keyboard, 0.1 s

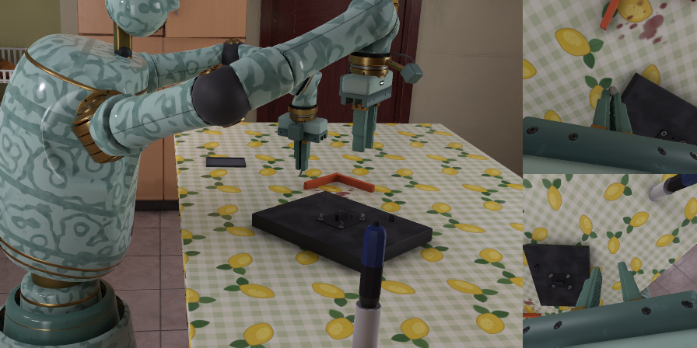R 188 324 1197, 0 100 0, -51 0 -86, 26. L 119 517 1676, 4 100 9, 86 1 -50, 4. Base. Camera 617, 1 31 95, 100 -4 0

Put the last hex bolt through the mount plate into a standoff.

L> d11 r1 s20 i2 e3 l2 x3
